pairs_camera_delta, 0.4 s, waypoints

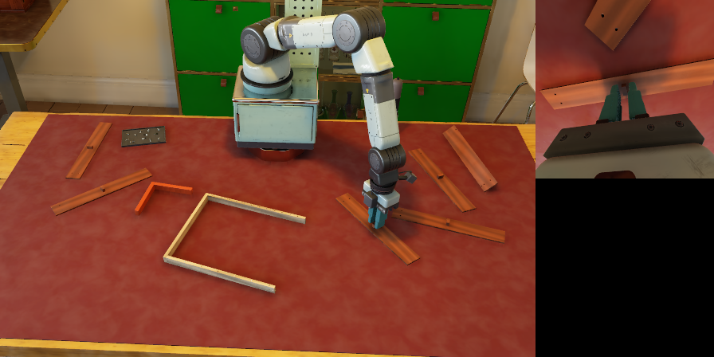R 305 118 1573, 0 77 64, 53 54 -65, 17. Camera 1129, -1 -77 -64

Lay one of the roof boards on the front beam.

position x=+0 y=+6 z=+5
